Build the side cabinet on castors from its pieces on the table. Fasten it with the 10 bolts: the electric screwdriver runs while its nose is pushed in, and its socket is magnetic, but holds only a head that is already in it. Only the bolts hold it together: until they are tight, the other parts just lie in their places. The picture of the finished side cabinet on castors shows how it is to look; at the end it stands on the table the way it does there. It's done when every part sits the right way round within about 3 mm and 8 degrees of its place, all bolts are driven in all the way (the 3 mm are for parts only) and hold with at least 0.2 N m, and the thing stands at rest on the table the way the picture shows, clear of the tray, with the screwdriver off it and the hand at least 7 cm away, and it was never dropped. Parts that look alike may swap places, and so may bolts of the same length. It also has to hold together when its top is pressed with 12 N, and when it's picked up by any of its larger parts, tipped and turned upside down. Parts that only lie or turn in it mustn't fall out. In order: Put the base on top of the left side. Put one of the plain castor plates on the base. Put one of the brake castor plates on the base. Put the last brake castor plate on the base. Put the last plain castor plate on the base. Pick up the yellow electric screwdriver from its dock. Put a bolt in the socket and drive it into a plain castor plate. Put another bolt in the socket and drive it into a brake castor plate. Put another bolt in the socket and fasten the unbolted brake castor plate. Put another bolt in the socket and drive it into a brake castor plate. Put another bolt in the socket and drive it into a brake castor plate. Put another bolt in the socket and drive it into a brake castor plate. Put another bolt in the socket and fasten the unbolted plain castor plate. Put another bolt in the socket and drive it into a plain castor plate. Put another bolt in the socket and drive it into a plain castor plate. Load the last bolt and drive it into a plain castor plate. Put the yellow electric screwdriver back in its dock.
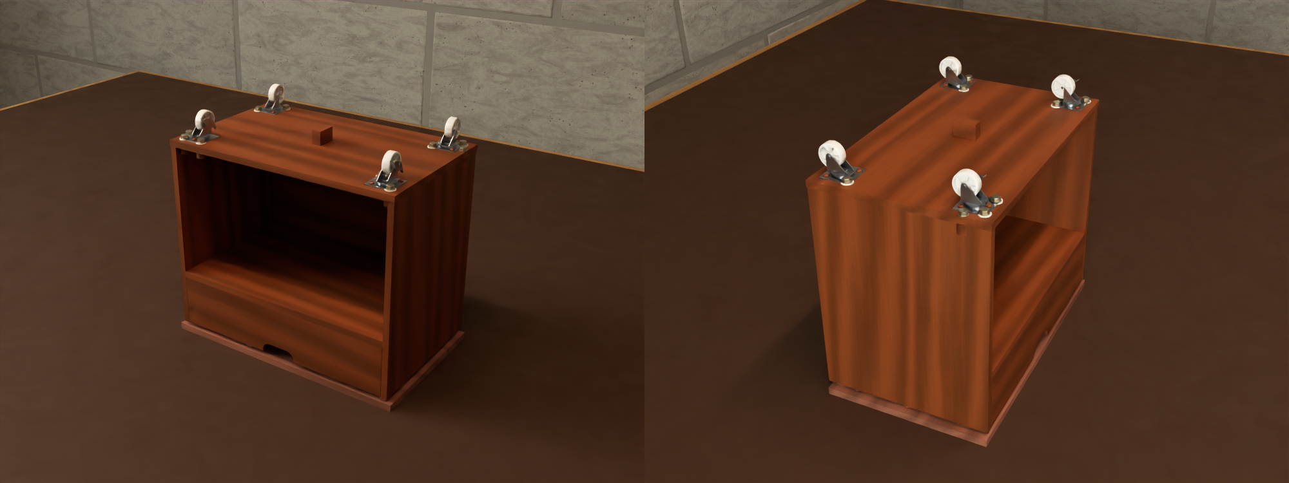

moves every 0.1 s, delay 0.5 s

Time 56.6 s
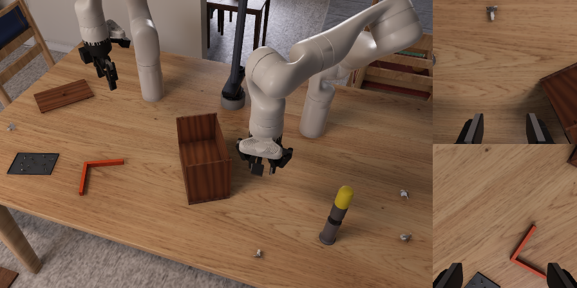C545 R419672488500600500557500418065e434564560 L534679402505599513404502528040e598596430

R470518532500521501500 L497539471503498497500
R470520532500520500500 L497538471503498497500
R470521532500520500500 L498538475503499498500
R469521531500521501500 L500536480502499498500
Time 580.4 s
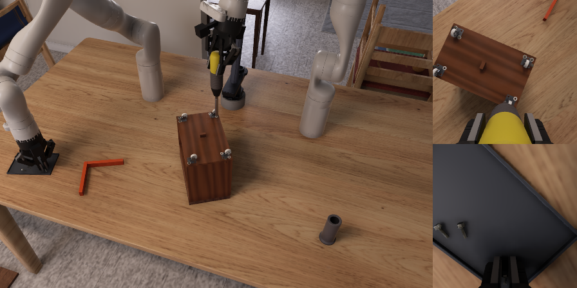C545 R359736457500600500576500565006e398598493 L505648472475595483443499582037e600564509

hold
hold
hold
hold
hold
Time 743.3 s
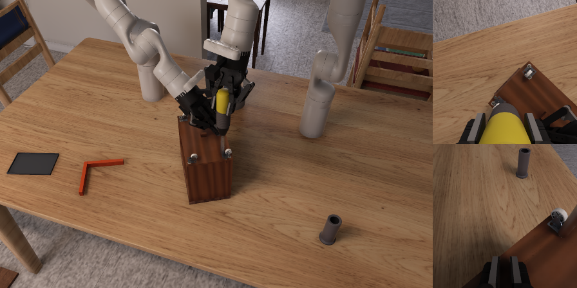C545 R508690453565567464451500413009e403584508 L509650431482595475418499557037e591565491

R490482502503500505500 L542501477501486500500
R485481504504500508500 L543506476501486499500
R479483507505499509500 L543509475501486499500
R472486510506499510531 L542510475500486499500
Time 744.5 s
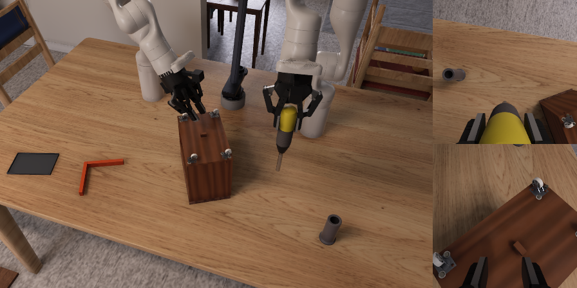C545 R490678459548584473451500413041e406573532 L549648409496596473401500513037e596564496

R450499517510500516500 L536520480498486500500
R453500515509500515500 L533522483498487500500
R463500511507500512500 L524517488499490499500
R475500508505500508500 L515511492499494499500
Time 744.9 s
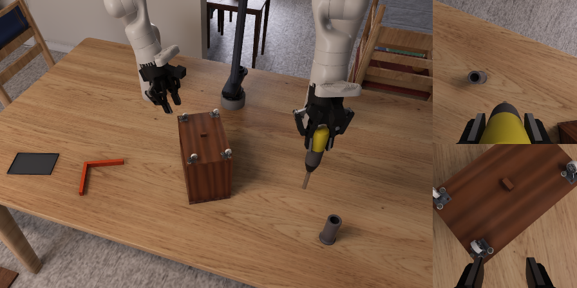C545 R471676465529594484452500412040e410570540 L567654399502596472400500492037e597564493

R487500504503500505500 L506504496
hold
hold
L499498501
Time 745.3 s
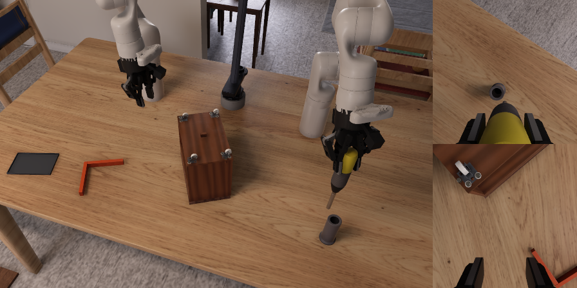C545 R450676472508600496452500412040e414568543 L583664391508596472404499471037e597565487

L500498501500500501500
L500499500
hold
hold
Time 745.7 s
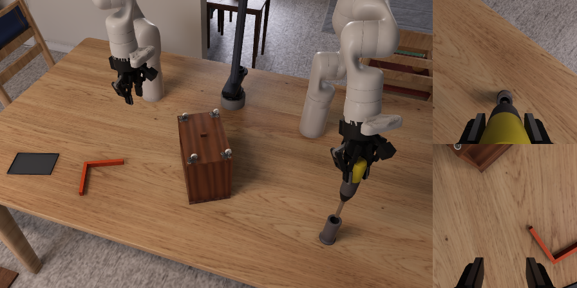C545 R443675474500600500452500412040e414568542 L588667388510595471406500466037e598566484

hold
hold
hold
hold
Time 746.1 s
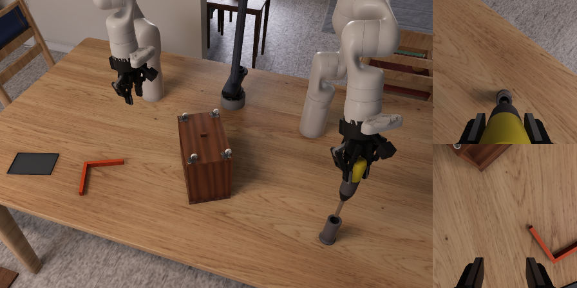C545 R443676474500600500452500413040e414568542 L588667389510595471406499466037e598566485

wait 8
L500499501
L500503501
L500507500
L500514500
L501519501
L501523502
L501523501
L501525501
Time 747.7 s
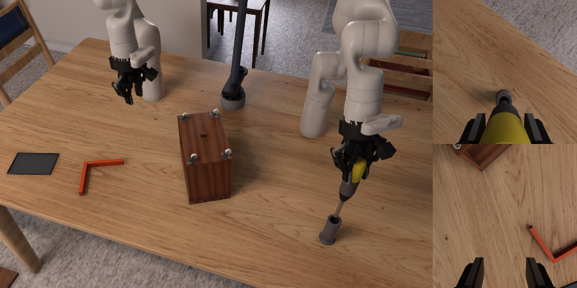C545 R443676474500600500452500413040e414568542 L587668389510595471406499466037e598566484

L500525500
L500523500
L500521500
L500517501
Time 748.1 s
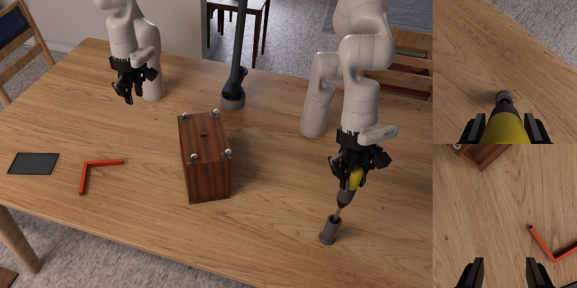C545 R443676474500600500452500413040e414568542 L588676389510595471406499466037e598567482

L499513501
L500508500
L500505500
L500503500
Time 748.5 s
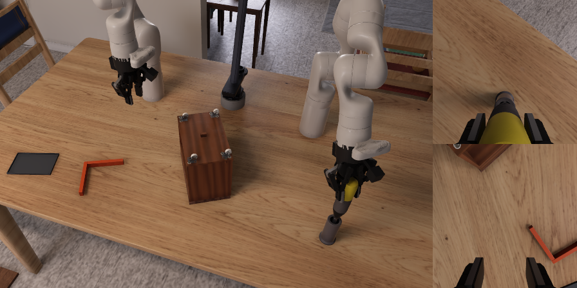C545 R443676474500600500452500412040e414568542 L588687389510595471406499466037e597568476

hold
hold
hold
hold
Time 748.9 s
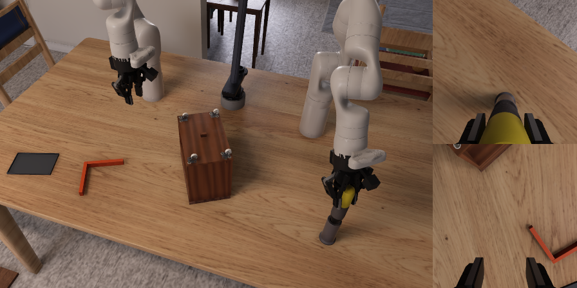C545 R443676474500600500452500413040e414568542 L588694389510595471406499466037e596569472

hold
hold
L501501500500500499525
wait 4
L499498501
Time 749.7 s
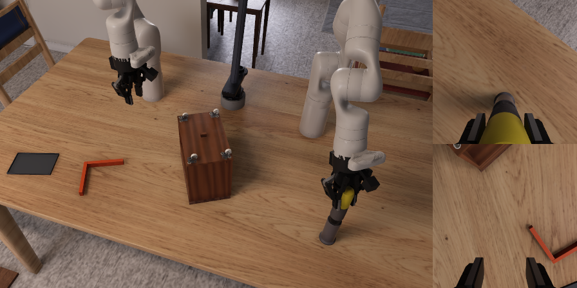C545 R443676474500600500452500413040e414568542 L588695389509595471406499466037e597569472

L498494502
L497486504
L497480506
L498474507
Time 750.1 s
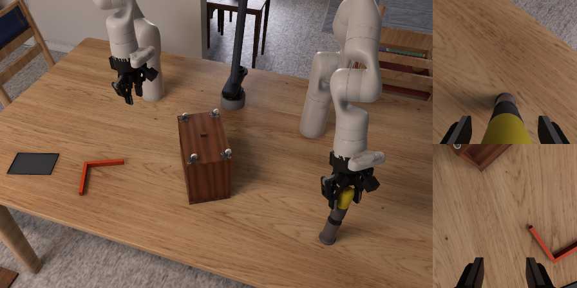C545 R443676474500600500452500413040e414568542 L588695389510595471406500466062e596569472

L499473508
L499473508
L498476507
L498482506501500500500
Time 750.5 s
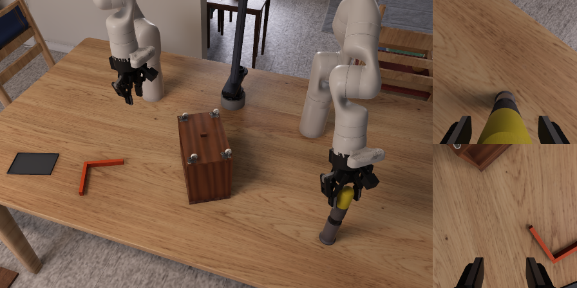C545 R443676474500600500452500413040e414568542 L587692390510595471406500466062e596569474

L498488503
L499494502
hold
hold
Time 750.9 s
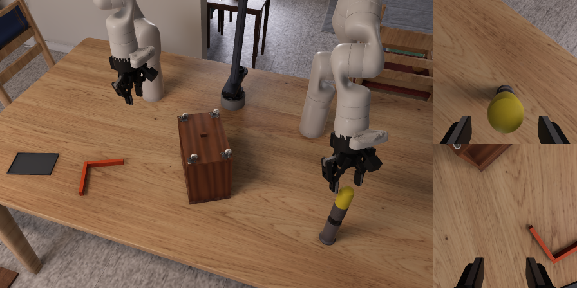C545 R443676474500600500452500413040e414568542 L587681393510595471406499466062e597566483

hold
hold
hold
hold
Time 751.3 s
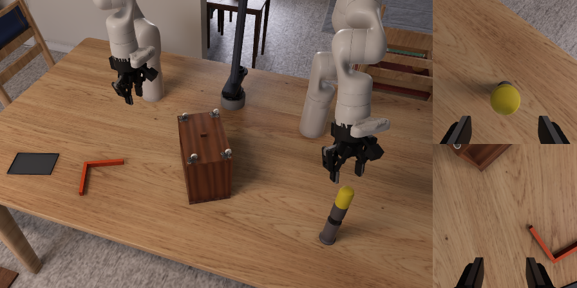C545 R443676474500600500452500413040e414568542 L586675395510595472406500466062e597565487

hold
hold
hold
hold
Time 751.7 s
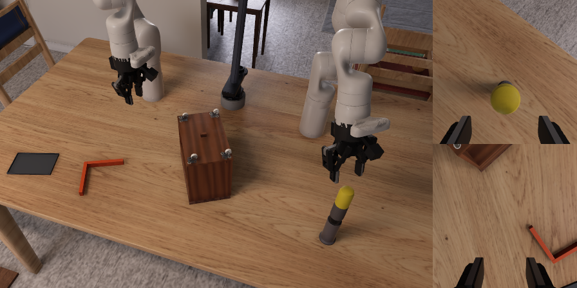C545 R443676474500600500452500412040e414568542 L586675395510595472406500466062e597565487

hold
hold
hold
hold
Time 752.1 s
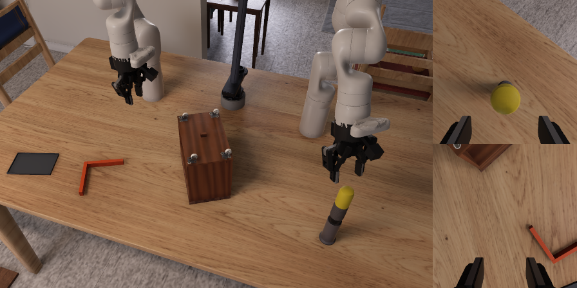C545 R443676474500600500452500412040e414568542 L586675395510595472406500466062e597565487

done
